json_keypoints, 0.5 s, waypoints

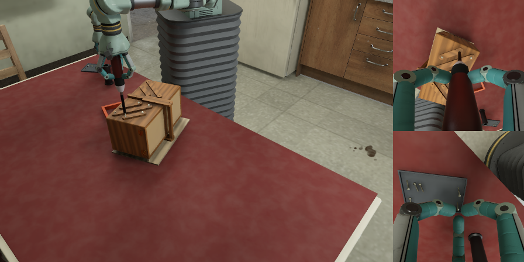R 489 -201 75, 0 0 -100, -58 81 0, 11, tips 0 -14 133, 12 7 133, -12 7 133. L 519 577 334, 0 1 -100, 99 16 1, 26, tips 0 23 132, 18 -9 132, -17 -8 132. Base. Camera 634 1547 835, -29 -74 -61, -93 37 -1
{"right": {"points": [489.0, -201.0, 195.3, 498.3, -213.5, 75.3, 480.2, -188.3, 75.3], "thumb": [0.0, -13.5, 132.7], "index": [11.5, 6.6, 132.8], "middle": [-11.6, 7.0, 132.6]}, "left": {"points": [518.3, 574.9, 454.2, 541.2, 580.4, 334.3, 496.1, 572.9, 334.1], "thumb": [0.0, 22.8, 131.7], "index": [18.0, -9.4, 131.7], "middle": [-17.4, -8.5, 131.7]}, "base": [0.0, 0.0, 0.000]}

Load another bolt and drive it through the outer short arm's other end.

{"right": {"points": [488.8, -201.2, 195.3, 498.2, -213.6, 75.3, 480.1, -188.3, 75.3], "thumb": [0.0, -13.6, 132.7], "index": [11.7, 6.6, 132.8], "middle": [-11.7, 7.1, 132.6]}, "left": {"points": [518.2, 574.6, 451.7, 533.9, 578.9, 331.8, 503.3, 573.8, 331.6], "thumb": [0.0, 7.1, 120.9], "index": [0.0, 1.6, 117.7], "middle": [-0.3, 2.5, 118.6]}, "base": [0.1, 0.0, 0.000]}
